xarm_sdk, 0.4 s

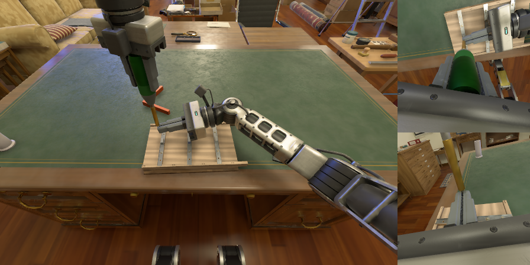R 437 106 105, -17 97 -17, 99 17 0, 2. L 434 118 259, 0 -1 -100, -38 -93 0, 37. Base. Head 0 50. Camera 117 0 465, 64 0 -77, 0 -100 0
right.set_servo_cartesian([437.4, 106.1, 104.6, -178.9, -80.5, 98.7])
right.set_gripper_position(12)
left.set_servo_cartesian([433.8, 118.1, 259.2, 179.7, -0.3, -22.1])
left.set_gripper_position(289)
base.move(0.0, 0.0, 0.0)
head.move(-0.1, 50.0)

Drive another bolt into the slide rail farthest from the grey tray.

right.set_servo_cartesian([437.3, 106.0, 104.7, -178.9, -80.5, 98.8])
right.set_gripper_position(0)
left.set_servo_cartesian([433.5, 118.6, 258.0, 179.6, -0.1, -39.8])
left.set_gripper_position(0)
